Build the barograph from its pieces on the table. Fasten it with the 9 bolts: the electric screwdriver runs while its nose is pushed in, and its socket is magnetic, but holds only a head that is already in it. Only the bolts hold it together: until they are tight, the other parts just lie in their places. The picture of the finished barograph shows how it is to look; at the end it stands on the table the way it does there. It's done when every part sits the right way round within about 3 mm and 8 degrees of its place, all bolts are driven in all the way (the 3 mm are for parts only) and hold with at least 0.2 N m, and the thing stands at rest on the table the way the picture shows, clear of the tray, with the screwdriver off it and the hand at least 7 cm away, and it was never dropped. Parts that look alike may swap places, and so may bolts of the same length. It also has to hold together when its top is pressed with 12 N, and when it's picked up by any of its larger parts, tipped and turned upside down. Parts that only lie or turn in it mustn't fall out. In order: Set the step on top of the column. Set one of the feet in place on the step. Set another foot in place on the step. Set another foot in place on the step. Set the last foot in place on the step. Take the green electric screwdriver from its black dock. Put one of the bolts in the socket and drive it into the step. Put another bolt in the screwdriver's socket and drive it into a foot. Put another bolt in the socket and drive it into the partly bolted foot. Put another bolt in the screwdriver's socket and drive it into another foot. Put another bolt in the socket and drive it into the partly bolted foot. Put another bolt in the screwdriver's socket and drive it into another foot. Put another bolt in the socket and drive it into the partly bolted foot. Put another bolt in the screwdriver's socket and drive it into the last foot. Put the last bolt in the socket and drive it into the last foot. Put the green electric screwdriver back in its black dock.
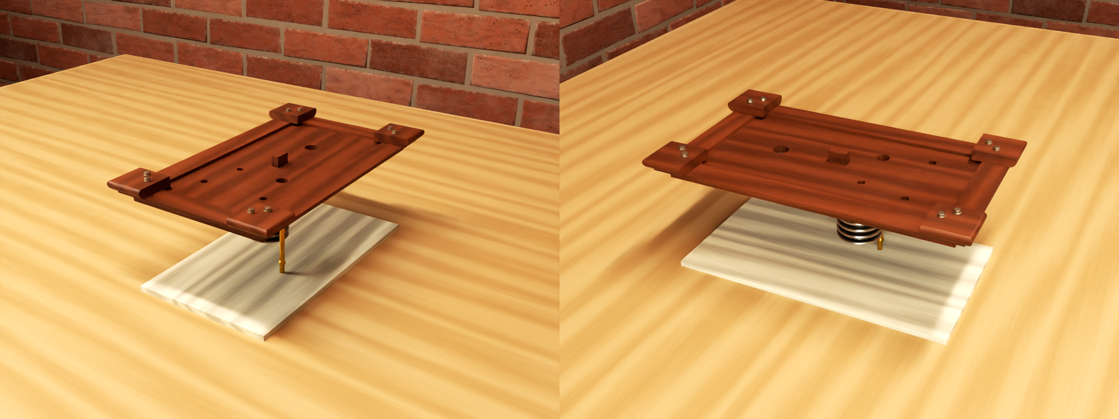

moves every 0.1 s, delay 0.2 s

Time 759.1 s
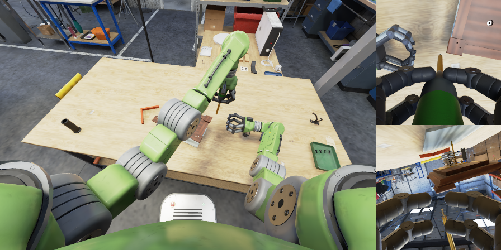C557 R555658358405519526468460414013t518485630i518515630m482514630r482486631e572626280 L531616366504600499404504528007t519512630i518489630m482492629r482510629e488575304

R511506499463512493500t500499500i500501500m500502500r500498500 L449497520501492501500i499523480m499518488r499476477
R516507497464514492500 L449498519500492500500i499523480m499518488r499476477
R521505497465516492500t500497500i500503500m500503500r500497500 L448498519500492500500i499523480m499518488r499476477
R525505495466519493500 L448497519500491501500i499523480m499518488r499476477
R529505494467521493500t500497500i500503500m500503500r500497500 L448497519500491501500i499523480m499518488r499476477
